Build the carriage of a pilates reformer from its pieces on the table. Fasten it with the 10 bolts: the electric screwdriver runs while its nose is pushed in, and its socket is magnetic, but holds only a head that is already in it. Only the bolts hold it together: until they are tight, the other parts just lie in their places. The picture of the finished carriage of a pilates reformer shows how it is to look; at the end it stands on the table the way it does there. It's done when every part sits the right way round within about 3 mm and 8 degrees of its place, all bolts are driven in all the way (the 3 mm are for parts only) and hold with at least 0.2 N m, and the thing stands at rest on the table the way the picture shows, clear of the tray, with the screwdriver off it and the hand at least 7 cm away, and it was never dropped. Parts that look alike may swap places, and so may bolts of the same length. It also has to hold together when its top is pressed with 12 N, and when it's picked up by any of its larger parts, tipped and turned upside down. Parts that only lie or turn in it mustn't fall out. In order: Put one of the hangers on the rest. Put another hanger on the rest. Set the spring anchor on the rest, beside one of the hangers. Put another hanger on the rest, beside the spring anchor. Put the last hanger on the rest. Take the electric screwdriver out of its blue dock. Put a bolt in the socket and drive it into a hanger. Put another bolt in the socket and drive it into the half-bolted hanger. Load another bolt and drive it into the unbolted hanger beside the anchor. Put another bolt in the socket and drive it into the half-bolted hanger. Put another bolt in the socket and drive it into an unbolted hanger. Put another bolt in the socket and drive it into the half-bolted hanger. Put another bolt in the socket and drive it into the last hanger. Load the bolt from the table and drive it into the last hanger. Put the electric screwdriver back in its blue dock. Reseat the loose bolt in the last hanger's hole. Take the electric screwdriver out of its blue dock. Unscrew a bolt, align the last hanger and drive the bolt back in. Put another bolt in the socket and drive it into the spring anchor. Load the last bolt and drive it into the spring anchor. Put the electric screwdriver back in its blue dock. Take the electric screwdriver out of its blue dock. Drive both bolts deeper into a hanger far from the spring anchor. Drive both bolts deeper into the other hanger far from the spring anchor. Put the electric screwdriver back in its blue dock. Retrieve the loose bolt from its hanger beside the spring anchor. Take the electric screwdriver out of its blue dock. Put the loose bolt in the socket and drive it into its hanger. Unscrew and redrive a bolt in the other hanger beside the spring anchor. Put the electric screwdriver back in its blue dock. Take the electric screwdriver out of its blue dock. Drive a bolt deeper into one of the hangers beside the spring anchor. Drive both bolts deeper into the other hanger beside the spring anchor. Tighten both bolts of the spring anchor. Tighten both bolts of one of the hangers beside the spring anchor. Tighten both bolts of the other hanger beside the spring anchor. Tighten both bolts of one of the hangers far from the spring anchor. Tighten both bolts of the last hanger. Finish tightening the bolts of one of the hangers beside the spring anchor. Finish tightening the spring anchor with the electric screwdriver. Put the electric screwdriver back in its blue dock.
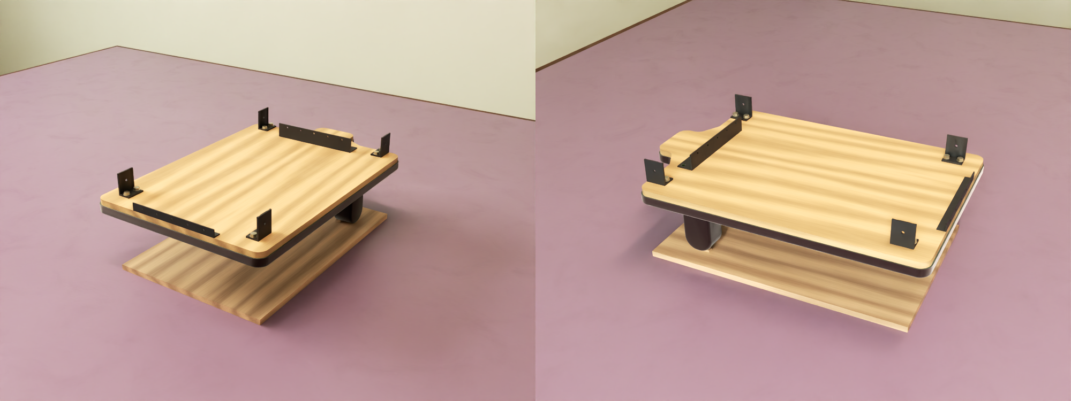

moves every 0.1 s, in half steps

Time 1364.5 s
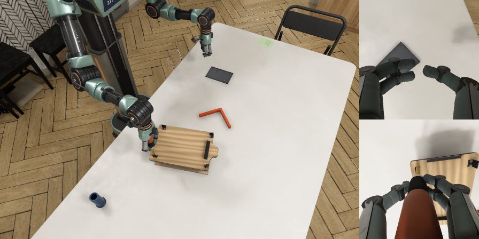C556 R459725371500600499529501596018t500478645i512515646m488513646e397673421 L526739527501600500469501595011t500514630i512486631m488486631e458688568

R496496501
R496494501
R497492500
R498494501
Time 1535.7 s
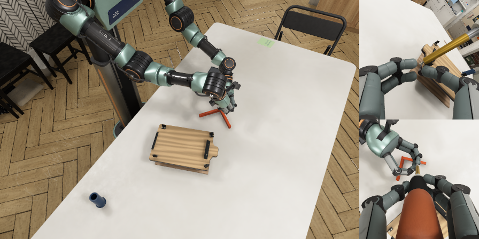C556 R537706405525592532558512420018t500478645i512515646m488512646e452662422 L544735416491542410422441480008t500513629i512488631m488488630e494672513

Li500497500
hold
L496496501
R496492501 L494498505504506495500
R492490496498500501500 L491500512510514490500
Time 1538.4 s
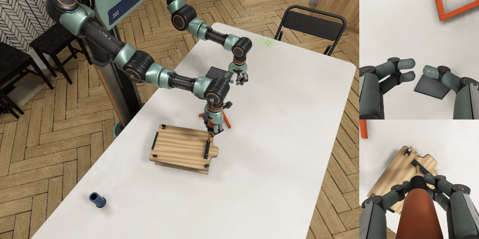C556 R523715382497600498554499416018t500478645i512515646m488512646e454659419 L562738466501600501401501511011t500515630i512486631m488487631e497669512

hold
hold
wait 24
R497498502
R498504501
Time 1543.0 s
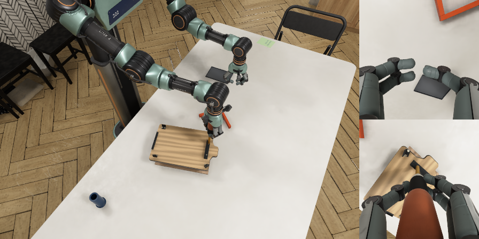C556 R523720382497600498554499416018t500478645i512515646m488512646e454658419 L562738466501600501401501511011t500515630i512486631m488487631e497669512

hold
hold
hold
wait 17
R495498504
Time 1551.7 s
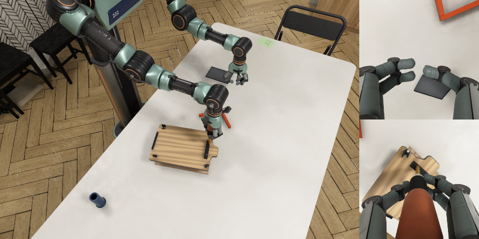C556 R523723382497600498554499416018t500478645i512515646m488512646e454659419 L562738466501600501401501511011t500515630i512486631m488487631e497669512

hold
hold
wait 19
R496496501
R494496502
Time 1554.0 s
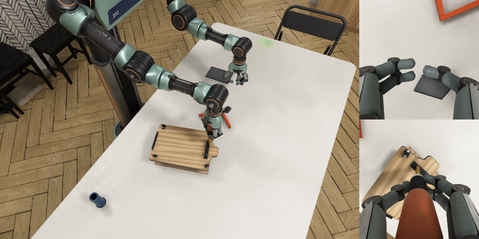C556 R523723382498600498554499416018t500478645i512515646m488512646e454659419 L562738466501600501401501511011t500515630i512486631m488487631e497669512

hold
R492496503
hold
hold
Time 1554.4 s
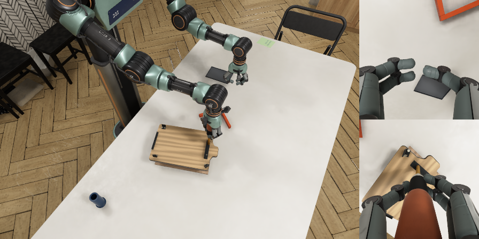C556 R523723382498600497554499416018t500478645i512515646m488512646e453660419 L562738466501600501401501511011t500515630i512486631m488487631e497669512

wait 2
R498496501
hold
R500498500
hold
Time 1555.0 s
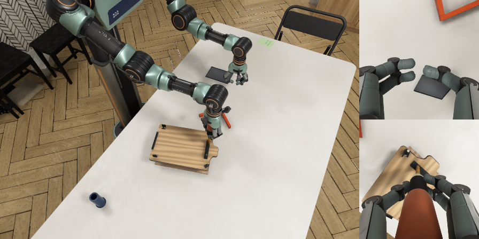C556 R523723382498600498554499416018t500478645i512515646m488512646e453659419 L562738466501600501401501511011t500515630i512486631m488487631e497669512

R498496501
hold
hold
hold
hold
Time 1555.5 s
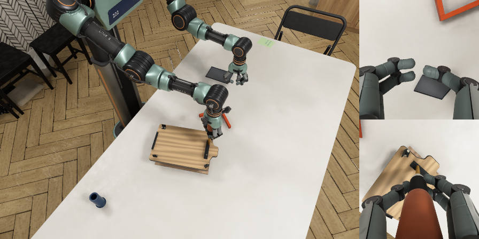C556 R523723382497600498554499416018t500478645i512515646m488512646e453659419 L562738466501600501401501511011t500515630i512486631m488487631e497669512

hold
hold
hold
hold
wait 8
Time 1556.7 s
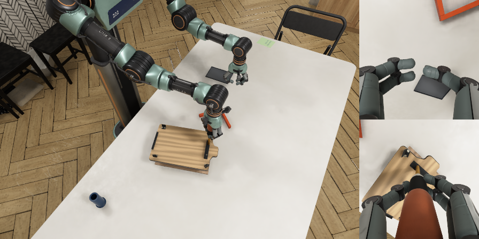C556 R523723382497600498554499416018t500478645i512515646m488512646e454659419 L562738466501600501401501511011t500515630i512486631m488487631e497669512

hold
hold
hold
hold
hold
hold
Rt500531484
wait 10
R498498501
R498502501
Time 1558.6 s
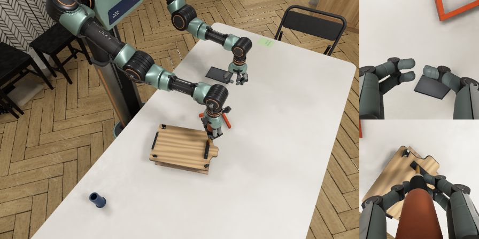C556 R523723382497600498554499416018t500478644i512515646m488512646e454659419 L562738466501600501401501511011t500515630i512486631m488487631e497669512

R497508502
R497510502
R497512502
R497510502
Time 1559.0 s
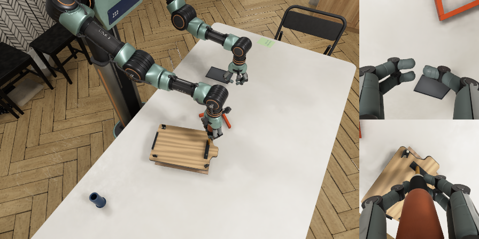C556 R523724382498600497554499416018t500478644i512515646m488512646e454658419 L562738466501600501401501511011t500515630i512486631m488487631e497669512

hold
R497508502
hold
R495510504
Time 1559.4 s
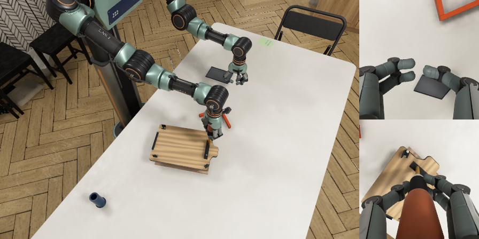C556 R524724382497600497554499416018t500478644i512515646m488512646e454658419 L562738466501600501401501511011t500515630i512486631m488487631e497669512

hold
hold
R496506501
R496500501
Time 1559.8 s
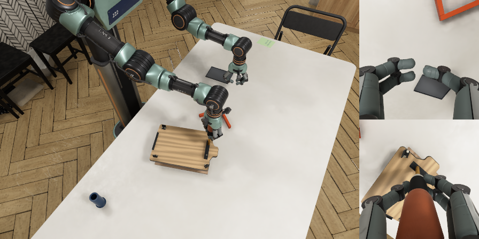C556 R523725382498600497554499416018t500478644i512515646m488512646e454658419 L562738466501600501401501511011t500515630i512486631m488487631e497669512

R496494501
R495492504 L497498500
R495492504
R497492502
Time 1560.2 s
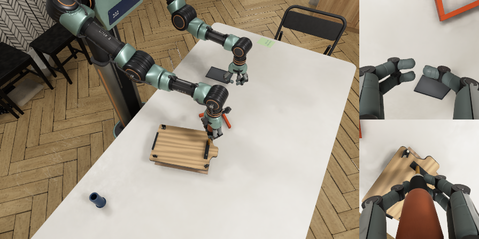C556 R523724382497600498554499416018t500478644i512515646m488512646e454659419 L562738466501600501401501511011t500515630i512486631m488487631e497669512

hold
hold
R497496502
R497502502
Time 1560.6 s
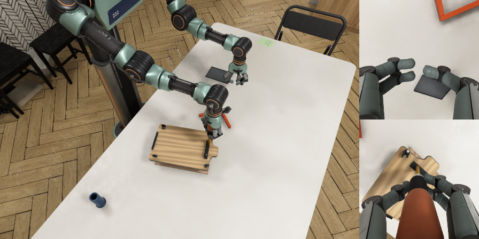C556 R523723382497600498554499416018t500478644i512515646m488512646e454659419 L562738466501600501401501511011t500515630i512486631m488487631e497669512

R497508502
R497510502
R496510501
R496510501
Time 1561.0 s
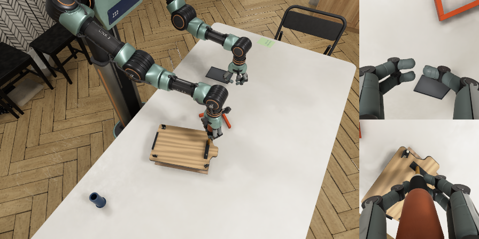C556 R523724382498600497554499416018t500478644i512515646m488512646e454658419 L562738466501600501401501511011t500515630i512486631m488487631e497669512

hold
R497508502
R496508501
R496508501
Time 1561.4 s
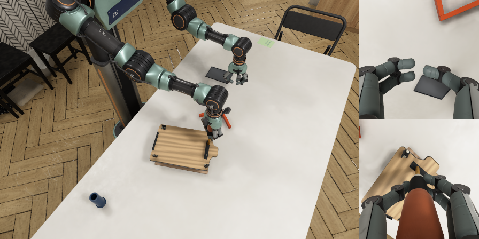C556 R523725382498600497555499416018t500478644i512515646m488512646e454658419 L562738466501600501401501511011t500515630i512486631m488487631e497669512

R496508501
R497508502
hold
R497500502
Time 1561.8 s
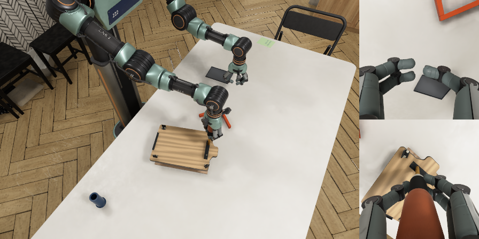C556 R524725382498600497555499416018t500478644i512515646m488512646e454658419 L562738466501600501401501511011t500515630i512486631m488487631e497669512

R497494502
R496492501
R496492501
hold
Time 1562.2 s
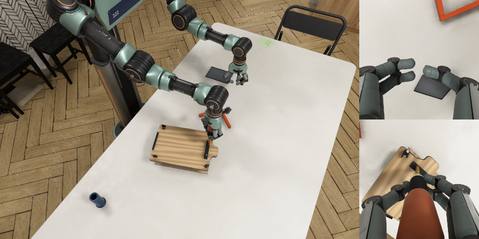C556 R523724382497600498555500416018t500478644i512515646m488512646e454658419 L562738466501600501401501511011t500515630i512486631m488487631e497669512

R497494502
hold
hold
L498498501
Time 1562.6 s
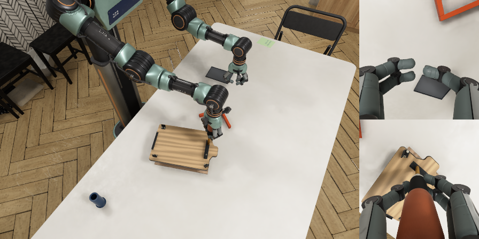C556 R523724382497600498554499416018t500478644i512515646m488512646e454658419 L562738466501600501401501511011t500515630i512486631m488487631e497669512

hold
hold
hold
hold
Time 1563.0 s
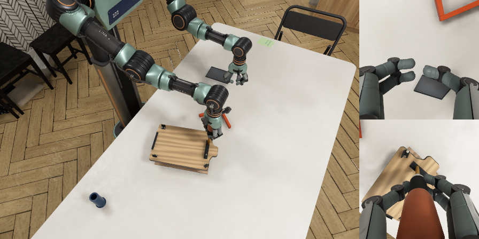C556 R523724382497600498554500416018t500478644i512515646m488512646e454658419 L562738466501600501401501511011t500515630i512486631m488487631e497669512

hold
hold
hold
hold
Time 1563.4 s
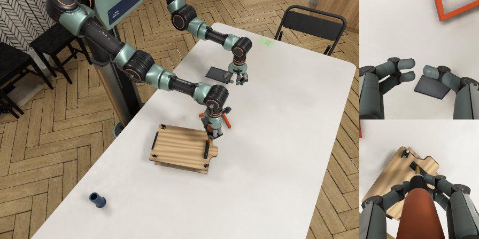C556 R523724382497600498554499416018t500478644i512515646m488512646e454658419 L562738466501600501401501511011t500515630i512486631m488487631e497669512

hold
hold
hold
hold
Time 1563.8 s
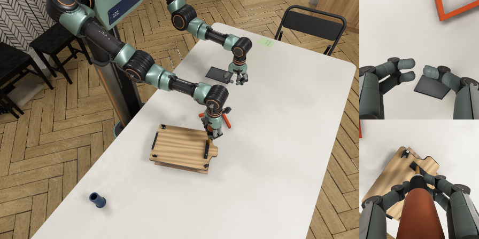C556 R523724382497600498554499416018t500478644i512515646m488512646e454658419 L562738466501600501401501511011t500515630i512486631m488487631e497669512

hold
R498496501
R498494501
hold
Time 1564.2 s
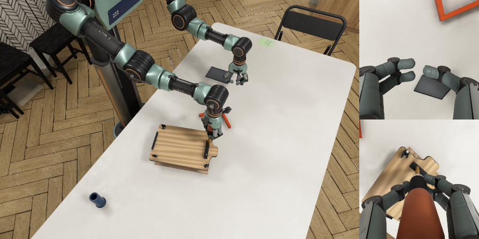C556 R523724382497600498554500416018t500478644i512515646m488512646e454658419 L562738466501600501401501511011t500515630i512486631m488487631e497669512

hold
R497492502
hold
R498492501
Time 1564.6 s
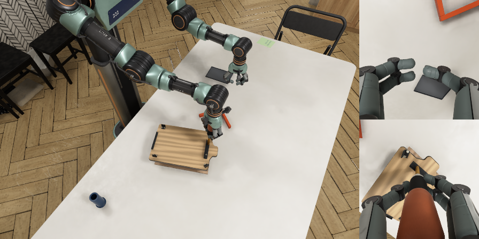C556 R523724382497600498554500416018t500478644i512515646m488512646e454659419 L562738466501600501401501511011t500515630i512486631m488487631e497669512

R498490501
hold
R498488501
R497490502
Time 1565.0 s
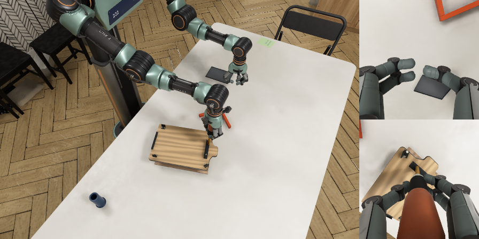C556 R524723382498600498554499416018t500478644i512515646m488512646e454658419 L562738466501600501401501511011t500515630i512486631m488487631e497669512

R497490502
R494490502
R496490501
R497490502
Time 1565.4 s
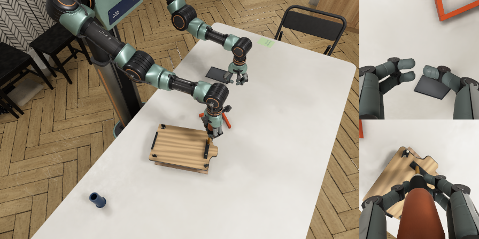C556 R523721382498600498554499416018t500478644i512515646m488512646e454659419 L562738466501600501401501511011t500515630i512486631m488487631e497669512

R497488502t500531485
R497488502
hold
R497494502
hold
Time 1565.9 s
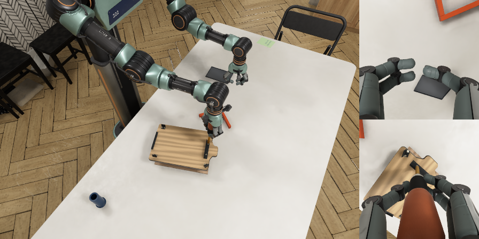C556 R523720382498600498554499416018t500478644i512515646m488512646e454659419 L562738466501600501401501511011t500515630i512486631m488487631e497669512

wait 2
R497494502
R497484502
R497474502
R497470502
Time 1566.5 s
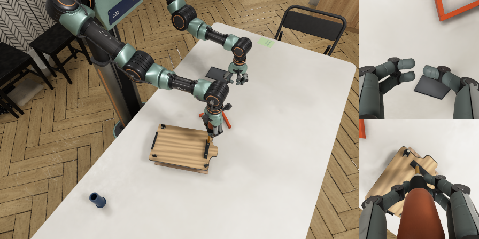C556 R523718382498600498554499416018t500478644i512515646m488512646e454659419 L562738466501600501401501511011t500515630i512486631m488487631e497669512

R495474504
R496482501
hold
hold
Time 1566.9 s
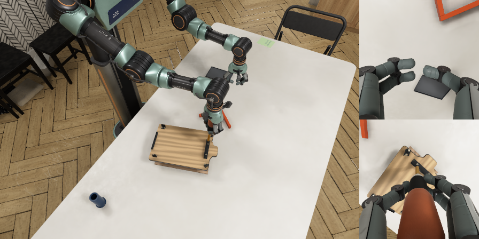C556 R523715382498600498554499416018t500478644i512515646m488512646e453659419 L562738466501600501401501511011t500515630i512486631m488487631e497669512

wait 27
Ri500473486
hold
hold
hold
hold
hold
hold
hold
hold
hold
hold
hold
hold
hold
hold
hold
hold
hold
hold
hold
R497492502
R497486502
R492478496500502500500
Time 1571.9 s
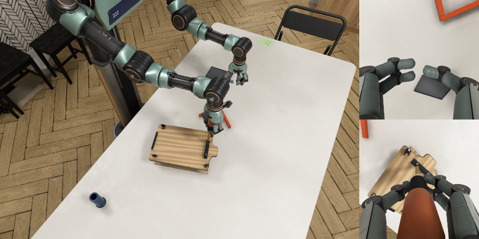C556 R523714382498600498554499416018t500478644i512515646m488512646e453659420 L562738466501600501401501511011t500515630i512486631m488487631e497669512

R483472487500504500500
R469472471502508499500
R452478456504510499500
R436482440506514501500
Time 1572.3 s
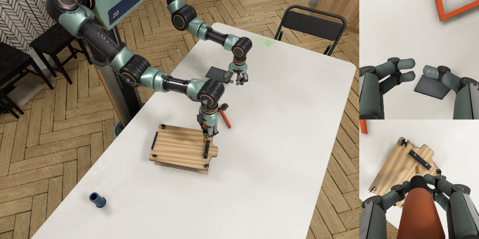C556 R516709375498600500549501413018t500478644i512515646m488512646e450661416 L562738466501600501401501511011t500515630i512486631m488487631e497669512

R427484435507514500500
R421484434506514498500
R420486435504514499500
R415488439503512500500
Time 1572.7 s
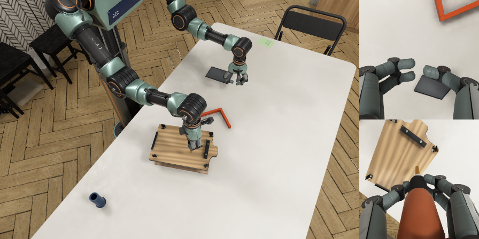C556 R500707361498600504540504409018t500478644i512515646m488512646e439664405 L562738466501600501401501511011t500515630i512486631m488487631e497669512

R416490443503510500500
R414498444503510500500
R415508446502508499500
R416520447500508500500
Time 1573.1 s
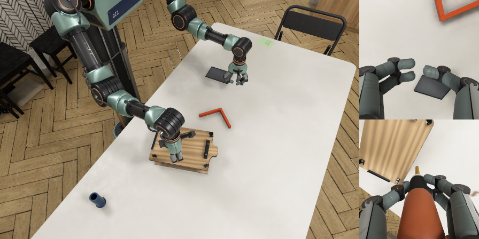C556 R483708349499600505534505406018t500478644i512515646m488512646e425666396 L562738466501600501401501511011t500515630i512486631m488487631e497669512

R416528450500508500500
R416530453500508500500
R408530453500508500500
R406524453498508501500
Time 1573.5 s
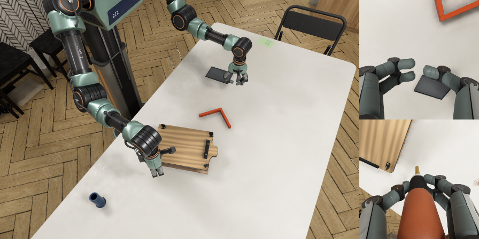C556 R465715339499600505529505404018t500478644i512515646m488512646e410666390 L562738466501600501401501511011t500515630i512486631m488487631e497669512

R404516451497508500500
R406508450497508500500
R406502453497508500500
R408496456496508501500
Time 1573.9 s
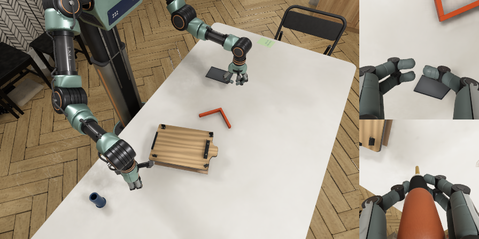C556 R446718328500600504523504403018t500478644i512515646m488512646e394662385 L562738465501600501401501511011t500515630i512486631m488487631e497669512

R405492456493508500500
R407486455494508499500
R407476455494506499500
R416468457493506500500
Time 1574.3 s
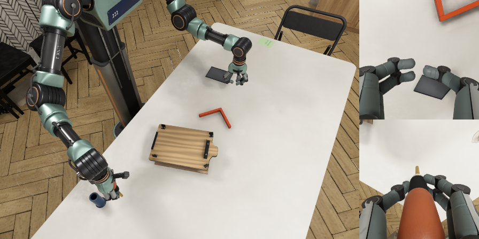C556 R427715318500600499519500402018t500478644i512515646m488512646e378654380 L562738465501600501401501511011t500515630i512486631m488487631e497669512

R427464462493506500500
R443468470494504499500
R457474479494504499500
R474482489
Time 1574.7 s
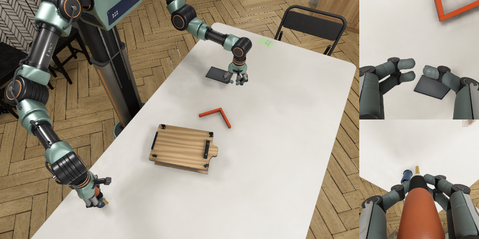C556 R417710312500600495515495401018t500478644i512515646m488512646e369644377 L562738466501600501401501511011t500515630i512486631m488487631e497669512

R489490498
hold
hold
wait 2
B498500500
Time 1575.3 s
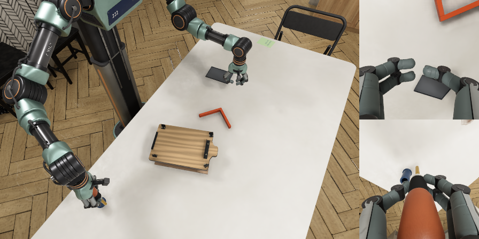C556 R416710311500600495515495401018t500478644i512515646m488512646e368643377 L562738466501600501401501511011t500515630i512486631m488487631e497669512

B488500500
B472501500
B458502500
B454502500
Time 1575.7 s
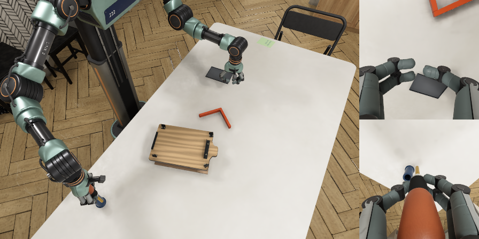C556 R410711315500600496515496401018t500478644i512515646m488512646e359642382 L555739470500600501401500511011t500515630i512486631m488487631e489670517

B460501500
B477501500
hold
hold
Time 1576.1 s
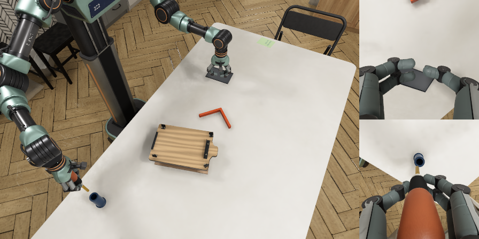C556 R396709324501600495515495401018t500478644i512515646m488512646e351643389 L542737478502600500401502511011t500515630i512486631m488487631e480669523

hold
hold
hold
hold
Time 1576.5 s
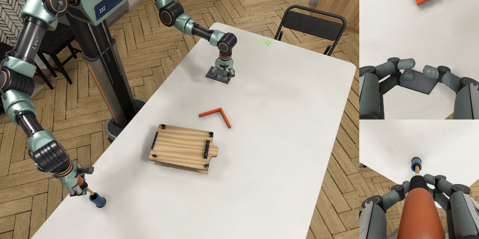C556 R400710322500600496515496401018t500478644i512515646m488512646e351643388 L546739476500600501401500511011t500515630i512486631m488487631e480669523

hold
hold
hold
hold
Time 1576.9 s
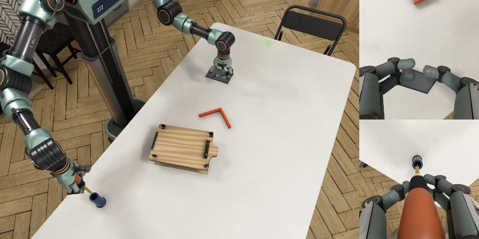C556 R399710322500600495515495401018t500478644i512515646m488512646e351643388 L545738477501600501401501511011t500515630i512486631m488487631e480669523

L498498504
hold
R494498505
R494508502
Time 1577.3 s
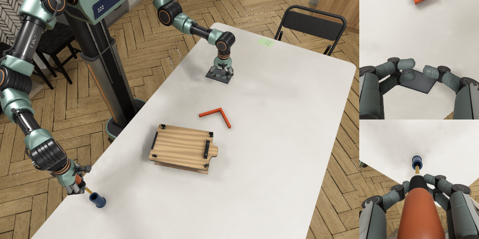C556 R399710322500600495515495401018t500478644i512515646m488512646e351643388 L545738477501600501401501511011t500515630i512486631m488487631e480669523

R496518501
R497522500
R497518500
R496512501
